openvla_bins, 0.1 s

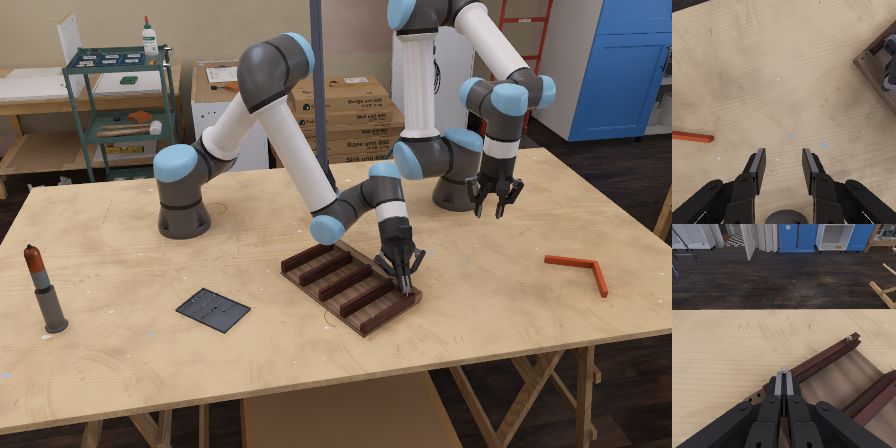R 160 135 1277, 14 94 -30, -98 10 -17, 2. L 370 -37 1319, -1 85 53, -100 -4 4, 40. Camera 1615, 1 -85 -53

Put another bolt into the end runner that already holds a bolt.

128 128 128 128 128 128 0 128 128 128 128 128 128 120
